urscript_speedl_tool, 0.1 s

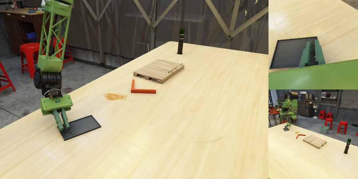R -258 485 612, 44 55 -71, -78 -16 -60, 12. Base. Camera 506, 0 45 89, 100 0 0

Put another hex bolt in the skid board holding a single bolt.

speedl(in_tool([0.013, -0.007, 0.019, 0.00, 0.00, 0.00]), a=5)
rq_move(226)
set_base([0.000, 0.000, 0.00])
